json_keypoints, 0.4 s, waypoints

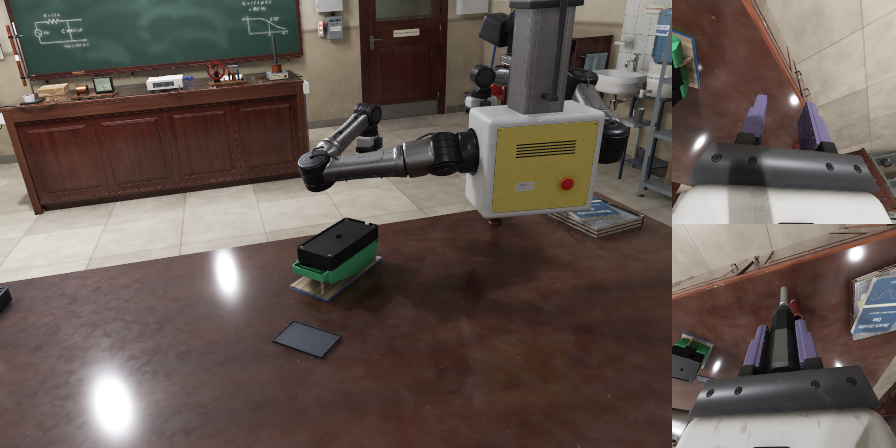R 440 -5 327, 0 0 -100, 11 -99 0, 29. L 400 401 234, 2 1 -100, 86 -50 1, 41. Base. Camera -1324 603 779, 91 -4 -41, -7 -100 -6
{"right": {"points": [439.8, -5.6, 447.5, 437.1, 19.0, 327.5, 442.3, -29.7, 327.4]}, "left": {"points": [398.4, 399.6, 353.9, 426.6, 385.3, 234.2, 374.1, 415.8, 233.6]}, "base": [0.0, 0.0, 0.000]}

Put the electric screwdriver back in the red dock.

{"right": {"points": [418.9, -11.8, 443.1, 417.8, -1.4, 323.1, 419.8, -21.7, 323.1]}, "left": {"points": [398.4, 400.0, 354.2, 427.0, 385.4, 234.6, 374.1, 416.2, 233.8]}}
